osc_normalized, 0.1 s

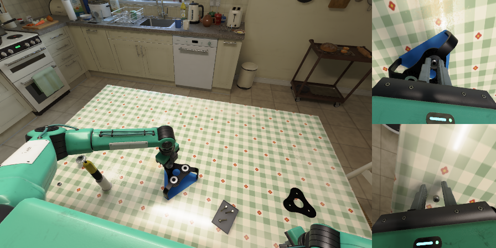R 298 -342 34, 0 1 -100, 87 49 0, 32. L 502 195 101, 0 0 -100, 93 -36 0, 15. Head 14 46. Camera 133 19 800, 67 17 -72, 24 -97 0

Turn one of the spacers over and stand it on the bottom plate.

[0.000, 0.000, 0.000, 0.000, 0.000, 0.000, 0.41, -0.001, 0.002, 0.000, 0.003, 0.001, 0.000, 0.47, 0.000, 0.000]
